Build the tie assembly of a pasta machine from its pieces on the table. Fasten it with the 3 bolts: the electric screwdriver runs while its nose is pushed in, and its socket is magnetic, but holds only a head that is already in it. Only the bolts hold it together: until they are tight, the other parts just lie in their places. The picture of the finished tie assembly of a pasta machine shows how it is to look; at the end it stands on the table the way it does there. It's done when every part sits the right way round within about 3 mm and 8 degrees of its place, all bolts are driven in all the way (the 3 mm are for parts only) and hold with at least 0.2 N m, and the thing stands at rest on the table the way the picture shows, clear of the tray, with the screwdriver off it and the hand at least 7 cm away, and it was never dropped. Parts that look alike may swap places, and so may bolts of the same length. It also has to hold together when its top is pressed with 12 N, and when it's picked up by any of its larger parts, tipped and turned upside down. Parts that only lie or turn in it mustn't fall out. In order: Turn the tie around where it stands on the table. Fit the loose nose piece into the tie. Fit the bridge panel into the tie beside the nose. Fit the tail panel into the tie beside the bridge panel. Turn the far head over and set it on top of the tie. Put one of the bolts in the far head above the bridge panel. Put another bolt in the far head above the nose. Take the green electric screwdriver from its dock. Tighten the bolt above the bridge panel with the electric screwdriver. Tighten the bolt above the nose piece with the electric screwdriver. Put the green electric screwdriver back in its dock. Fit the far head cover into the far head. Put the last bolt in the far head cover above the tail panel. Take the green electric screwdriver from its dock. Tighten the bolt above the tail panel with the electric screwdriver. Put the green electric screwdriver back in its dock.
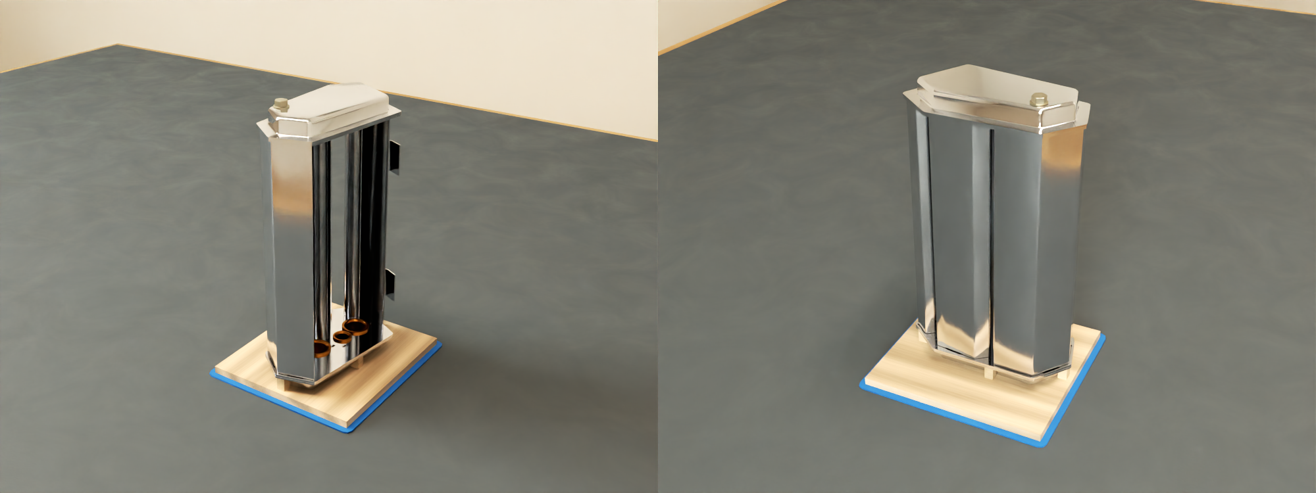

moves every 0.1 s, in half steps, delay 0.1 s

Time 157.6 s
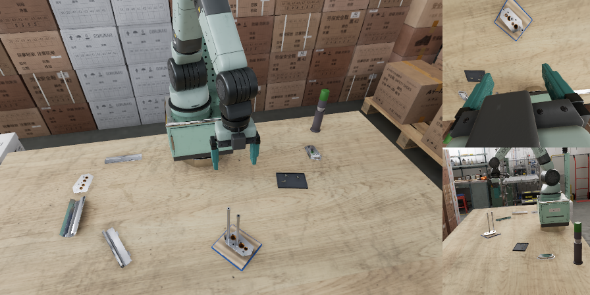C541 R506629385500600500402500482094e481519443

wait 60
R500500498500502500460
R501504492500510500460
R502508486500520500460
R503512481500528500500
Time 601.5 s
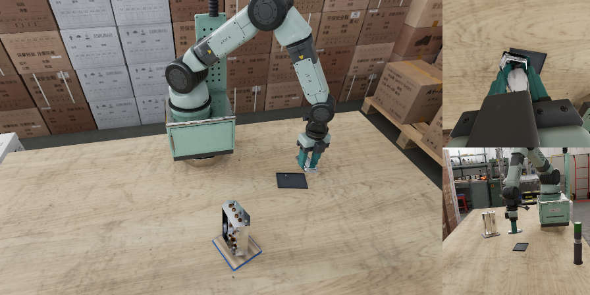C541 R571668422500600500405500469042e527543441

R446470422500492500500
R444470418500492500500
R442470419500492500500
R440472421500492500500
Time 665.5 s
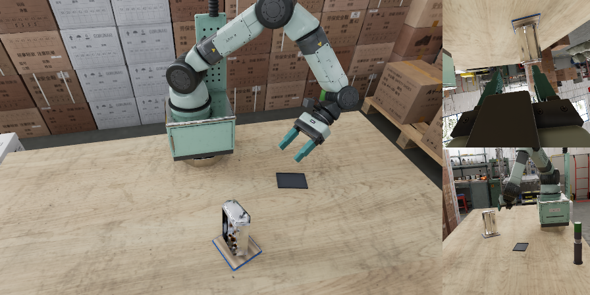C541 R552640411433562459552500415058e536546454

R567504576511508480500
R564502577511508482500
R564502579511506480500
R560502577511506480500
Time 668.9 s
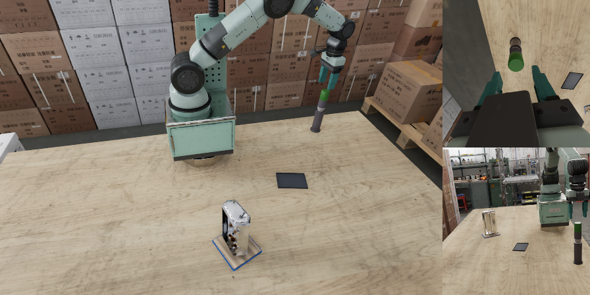C541 R609640515500600500527500404058e540549488

R506556501
R502560500
R502556498
R502554498
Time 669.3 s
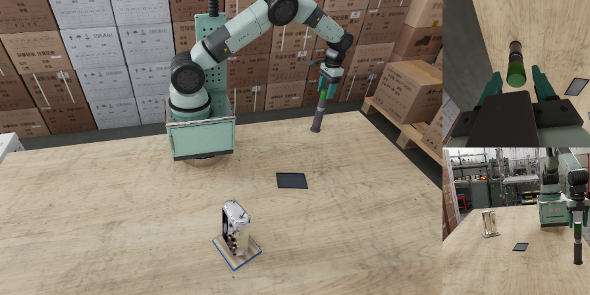C541 R610654515499600500527500404058e544556489

R502548498
R500530498
hold
R500502500
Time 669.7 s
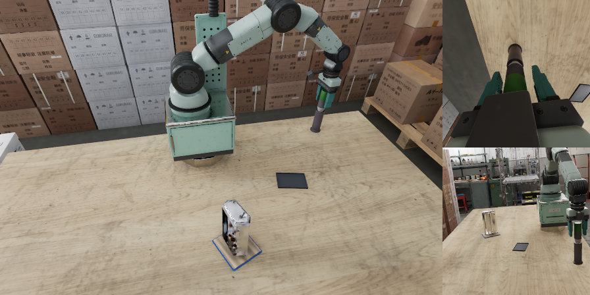C541 R610662515499600499527500404058e546560489

R500500500500500500460
R500500500500500500460
R500498500500500500460
R500500500500500500460
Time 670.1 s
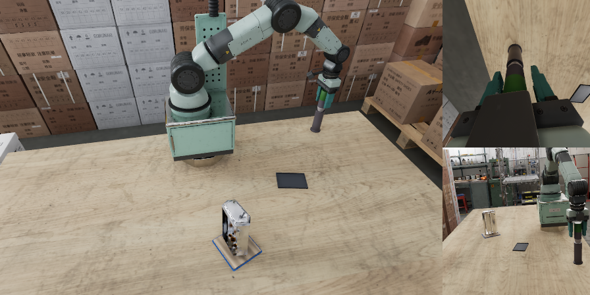C541 R610662515499600499527500404047e547560489

R500500498500500500490
R501500496500500500490
R501500496498500500490
hold
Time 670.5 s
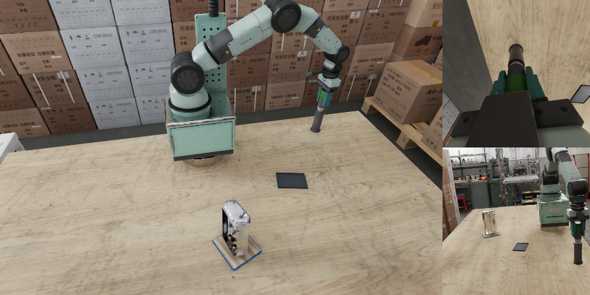C541 R610662516499600501527501404035e547560489

hold
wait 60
R501486494
R501462494
R501440496
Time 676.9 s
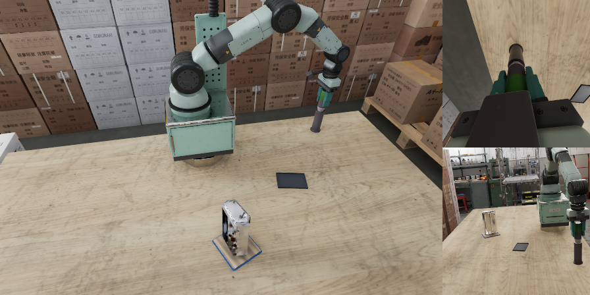C541 R610660515499600500527500404035e546558489

R502428500
R502426500
R502426500
R500426502
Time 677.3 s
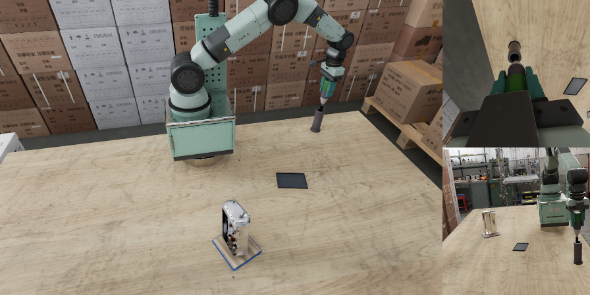C541 R611646515499600499527500404035e541551488

R500426502
R497426494
R492422479
R486438452500498500500
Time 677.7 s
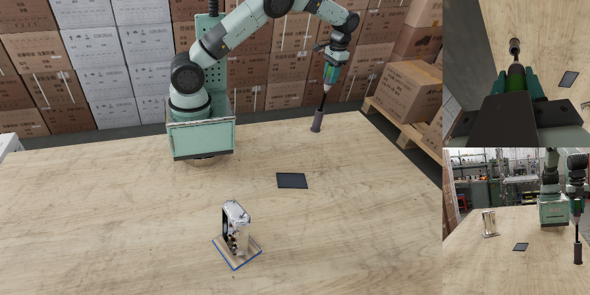C541 R610629514499600499527500404035e537545486

R479464420500496500500
R472486403500496500500
R471488397500496500500
R466486396500496500500
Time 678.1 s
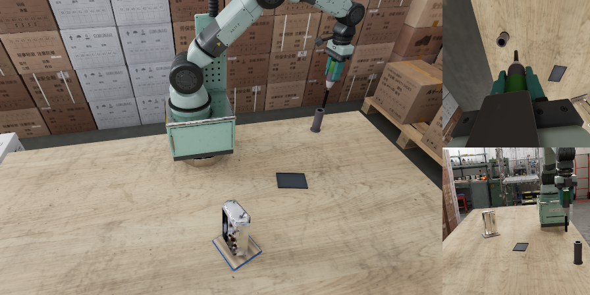C541 R605623496500600500530500405035e530536476

R465486400500496500500
R463486401
R462490405500496500500
R457490404
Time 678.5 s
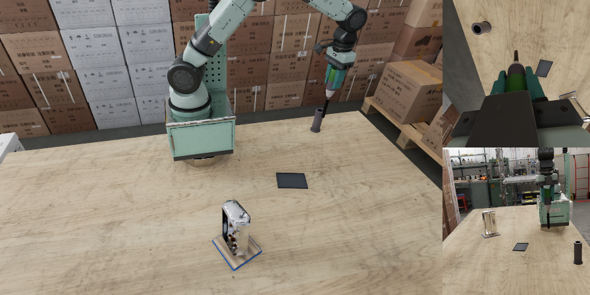C541 R597620475500600500532500405035e521530466

R454488406498496502500
R452484409498496502500
R450484407500496500500
R450486409500496500500e461482482
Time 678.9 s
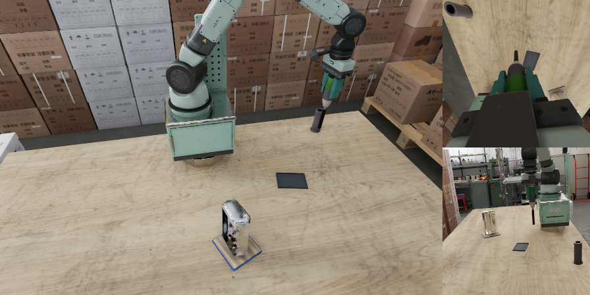C541 R588618454499600500535500406035e512525459

R448488407
R446488410500496500500
R443490414500496500500
R437490415498496500500
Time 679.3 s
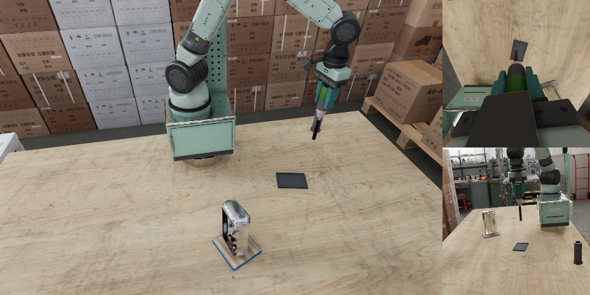C541 R576615434500600500538500408035e504522455

R434486420498496500500
R434486422500496500500
R436486423500496500500
R432486422
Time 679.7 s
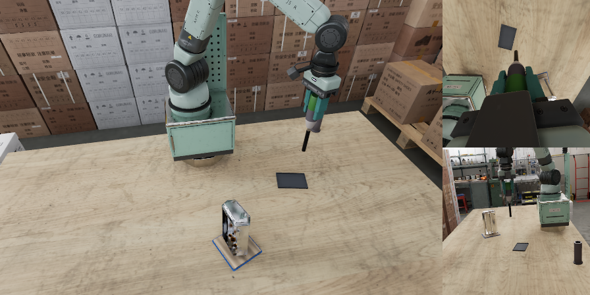C541 R562613417500600500541500409035e496520452

R429484425500496502500
R425484425500496502500
R421484426500496500500
R420484432
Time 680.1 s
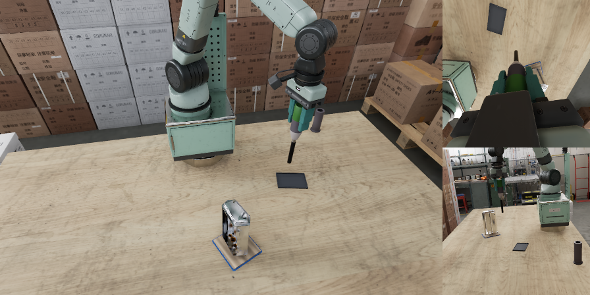C541 R546610400499600500543500410035e489519449

R416486435498496500500
R417488439
R417486439500496500500
R426486446
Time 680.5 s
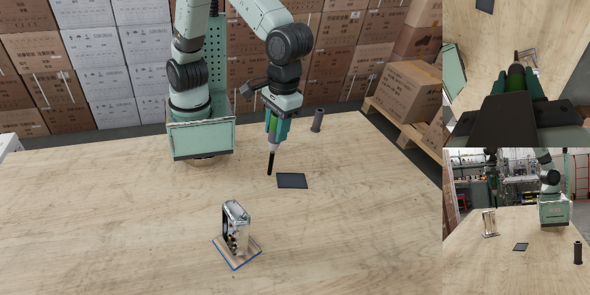C541 R528607386500600500546500411035e483518447

R433488452500498502500
R454502467
R473520482500498500500
R491524495
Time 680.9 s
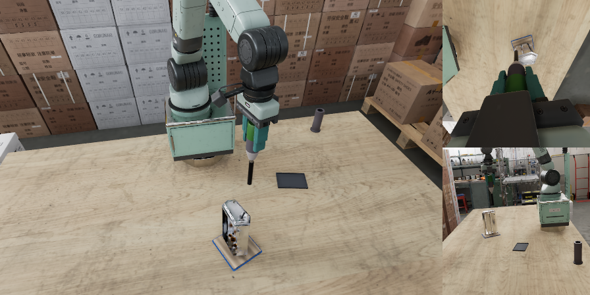C541 R516607377499600500547500412035e481518444

hold
hold
hold
hold
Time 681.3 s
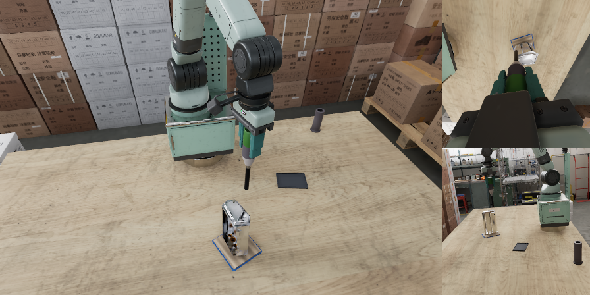C541 R515609377500600500548500412035e481519444

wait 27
R495500495
R484502489
R475504484
R471506483
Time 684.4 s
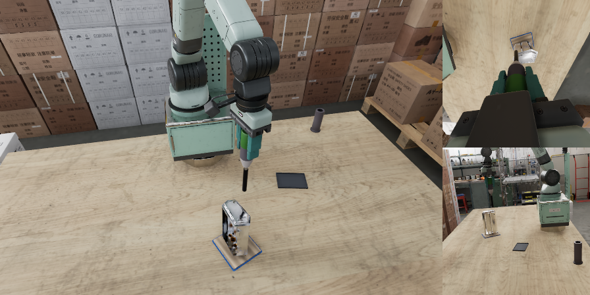C541 R513610375500600500548500412035e481519443

R473508484
R475508486
R484508490
R491510495
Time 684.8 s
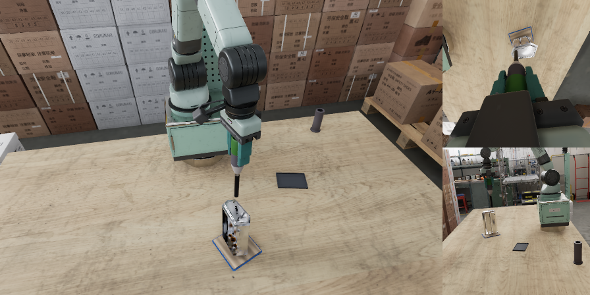C541 R507612372500600500548500412035e480520441

R496510499
R498510498
R500508498
hold
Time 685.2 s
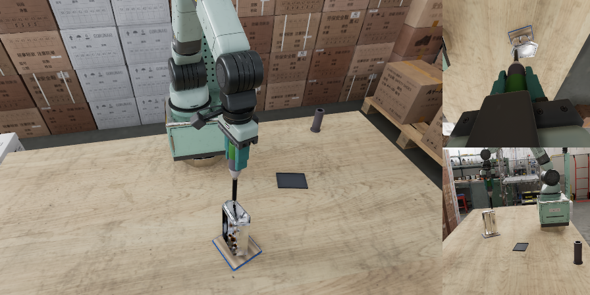C541 R506615371500600500548500412035e480520439

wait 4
R500498502
R501498504
R501498504
hold
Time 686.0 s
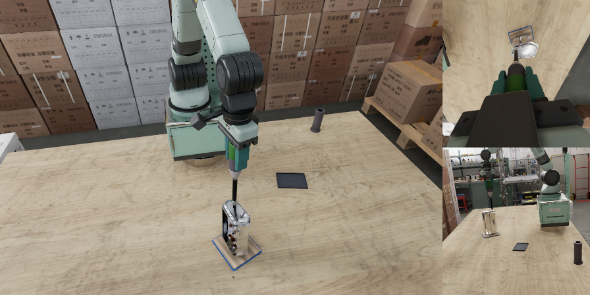C541 R507615372500600500548500412035e480520440

R500498502
hold
hold
hold
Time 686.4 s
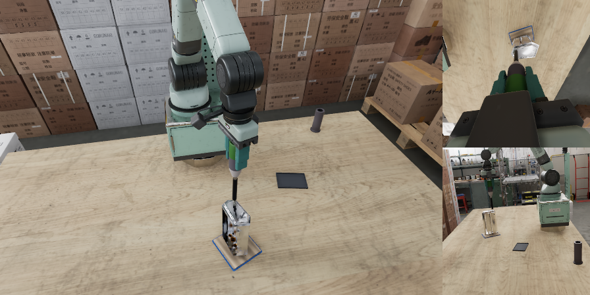C541 R507615372500600500548500412035e480520440

hold
R500500500
R500504500
R500504500
R500502500
R500502500
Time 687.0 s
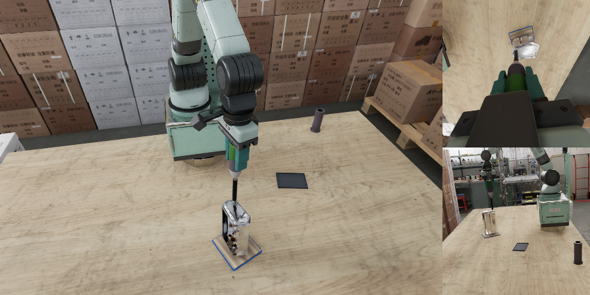C541 R507616372500600500548500412035e480520440

R500504500
R500506500
hold
hold
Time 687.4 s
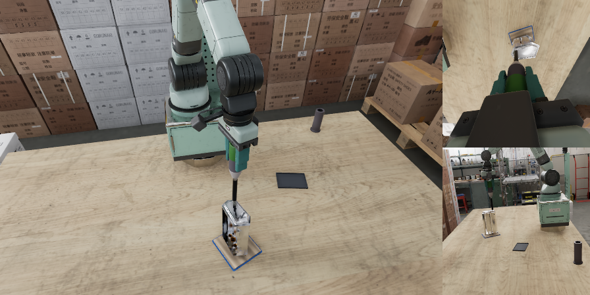C541 R507616372500600500548500412035e480520440

R500506500
hold
hold
R500506500
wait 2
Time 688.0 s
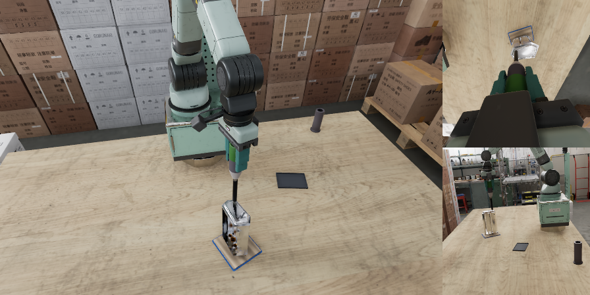C541 R507616372500600499548499412035e480520440

R501506504502500500500
hold
R500508500
hold
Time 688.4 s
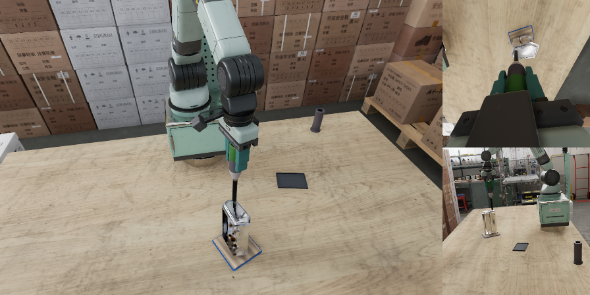C541 R507617372499600500548500412035e480520439

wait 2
R500504500
R500506500
hold
R500506500
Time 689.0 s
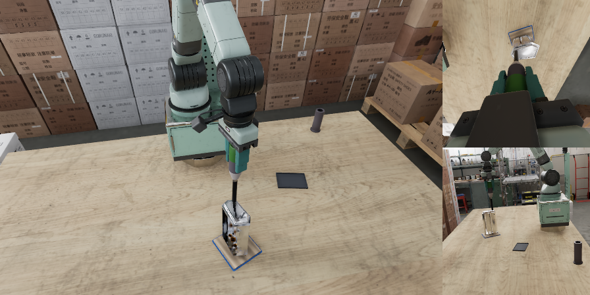C541 R507617372499600500548500412035e480520439

hold
hold
R500506500
hold
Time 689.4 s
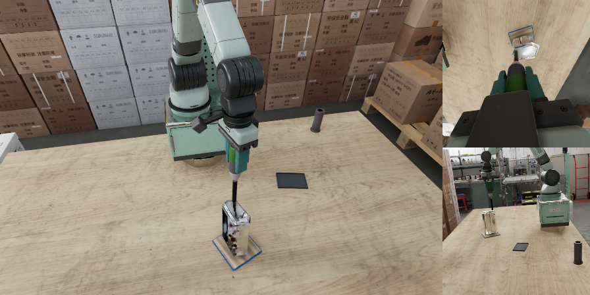C541 R507617372499600500548500412035e480520439

hold
R500506500
hold
R500506500
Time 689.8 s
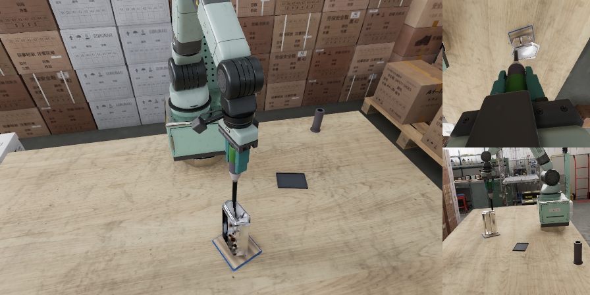C541 R507618372499600500548500412035e480520439

hold
hold
R500506500
hold
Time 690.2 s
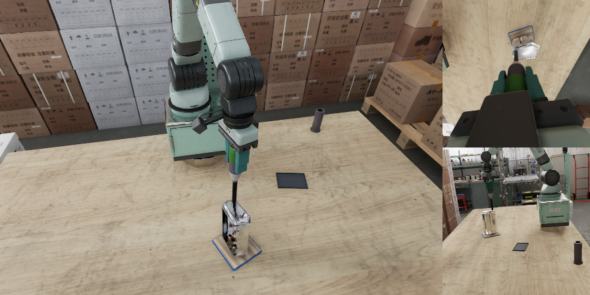C541 R507618372499600500548500412035e480520439

R500506500
hold
R500506502
hold
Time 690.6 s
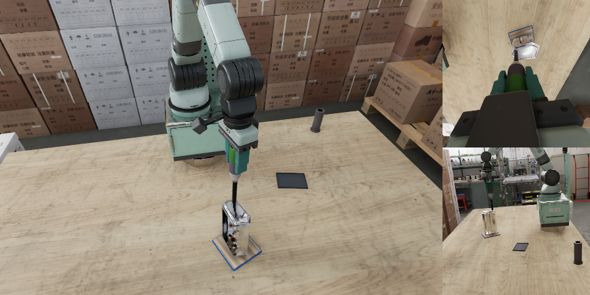C541 R507618372499600500548500412035e480520439

R500506500
hold
R500506500
hold
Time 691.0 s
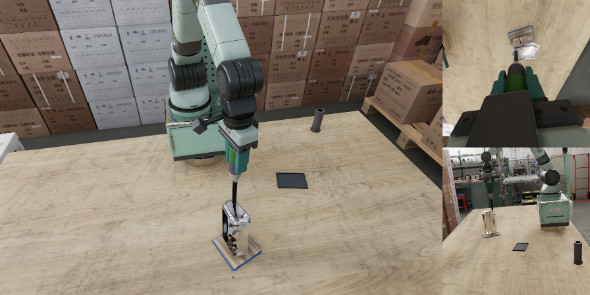C541 R507618372499600500548500412035e480521439

hold
R500508500
hold
hold
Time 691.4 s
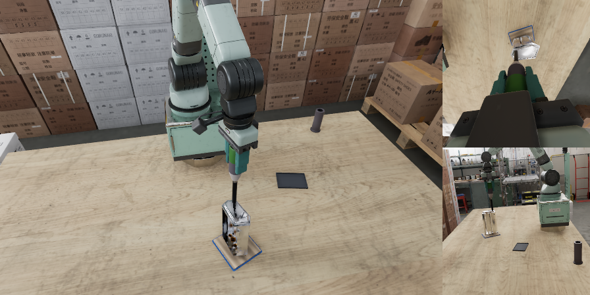C541 R507618372499600500549500413035e480521438

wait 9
R500508500
hold
R500506502
hold
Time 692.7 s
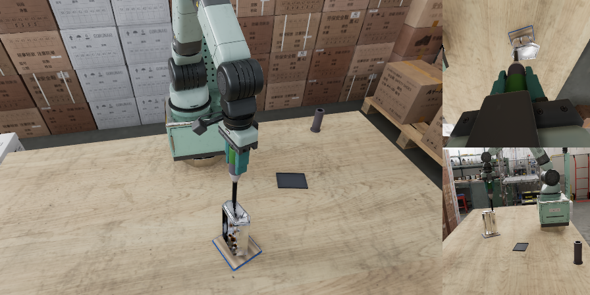C541 R507619372499600500548500412035e480521439

hold
hold
R500508500
hold
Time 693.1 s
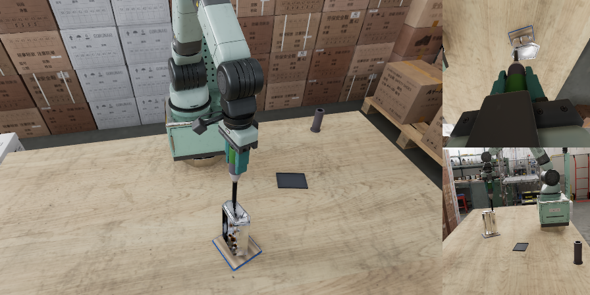C541 R507618372499600500548500412035e480521439

R500506500
hold
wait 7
Re456504479
hold
